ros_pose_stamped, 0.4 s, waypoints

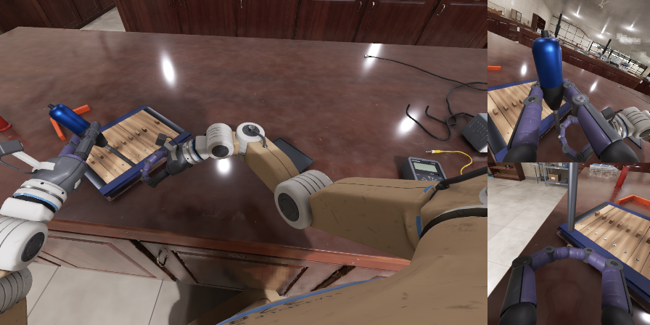R 532 41 73, 33 85 -40, 93 -36 0, 0, tips 0 -6 129, 0 6 130. L 541 78 237, 84 -54 0, -49 -77 41, 24, tips 0 -6 151, 0 -47 156. Base. Head -28 50. Camera 95 -36 538, 57 -30 -77, -46 -89 0
right_pose: {position: {x: 0.5320, y: 0.0411, z: 0.0727}, orientation: {x: -0.691, y: -0.474, z: -0.451, w: 0.308}}
right_gripper: {position: 0.0000}
right_thumb: {thumb_x: 0.0000, thumb_y: -0.0063, thumb_z: 0.1292}
right_index: {index_x: 0.0000, index_y: 0.0065, index_z: 0.1297}
left_pose: {position: {x: 0.5412, y: 0.0784, z: 0.2371}, orientation: {x: 0.704, y: -0.053, z: 0.623, w: 0.337}}
left_gripper: {position: 0.0235}
left_thumb: {thumb_x: 0.0000, thumb_y: -0.0065, thumb_z: 0.1509}
left_index: {index_x: 0.0000, index_y: -0.0466, index_z: 0.1561}
base: {forward: 0.0000, left: 0.0000, turn_left: 0.000}
head: {pan: -0.483, tilt: 0.874}

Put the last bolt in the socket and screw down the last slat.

right_pose: {position: {x: 0.5325, y: 0.0426, z: 0.0721}, orientation: {x: -0.691, y: -0.474, z: -0.451, w: 0.308}}
right_thumb: {thumb_x: 0.0000, thumb_y: -0.0049, thumb_z: 0.1288}
right_index: {index_x: 0.0000, index_y: 0.0015, index_z: 0.1257}
left_pose: {position: {x: 0.5411, y: 0.0801, z: 0.2374}, orientation: {x: 0.704, y: -0.054, z: 0.623, w: 0.337}}
left_gripper: {position: 0.0089}
left_thumb: {thumb_x: 0.0020, thumb_y: -0.0594, thumb_z: 0.1050}
left_index: {index_x: -0.0020, index_y: 0.0271, index_z: 0.1382}
base: {forward: 0.0531, left: 0.0744, turn_left: -0.051}
